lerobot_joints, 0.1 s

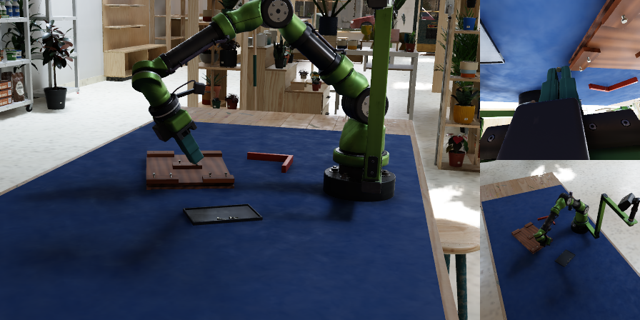R joints -27 43 1 79 -44 108 -49, 368 153 96, -38 -38 -84, 70 -71 0, 6. Camera -34 1545 434, 20 -95 -23, -98 -21 2
{"j1.pos": -26.7, "j2.pos": 43.3, "j3.pos": 1.3, "j4.pos": 79.0, "j5.pos": -44.5, "j6.pos": 108.3, "j7.pos": -48.6, "grip.pos": 7}

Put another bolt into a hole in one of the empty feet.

{"j1.pos": -19.4, "j2.pos": 39.5, "j3.pos": -0.1, "j4.pos": 81.4, "j5.pos": -37.0, "j6.pos": 99.7, "j7.pos": -43.4, "grip.pos": 0}
